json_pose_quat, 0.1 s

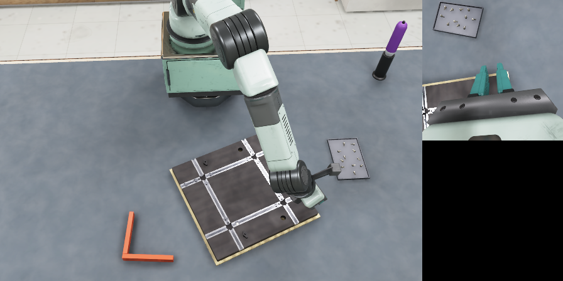R 478 285 70, -21 51 -83, 92 38 0, 20. Camera 1001 -31 1071, -58 3 -81, 5 100 0
{"arm": {"position": [0.478, 0.285, 0.070], "rotation": [0.243, -0.531, -0.796, -0.162], "gripper": 0.020}}

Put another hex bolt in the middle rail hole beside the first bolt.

{"arm": {"position": [0.451, 0.325, 0.069], "rotation": [0.288, -0.529, -0.773, -0.199]}}
